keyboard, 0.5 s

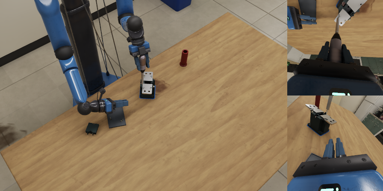R -108 1268 861, 90 28 33, 43 -56 -71, 11. L -9 1082 959, 18 88 -44, 92 1 39, 39. Base. Camera 1359, -1 81 58, 100 1 0

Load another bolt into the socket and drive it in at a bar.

R> a2 f5 s8 k32 q17 l3 z3 L> d47 f8 w71 q1 x38
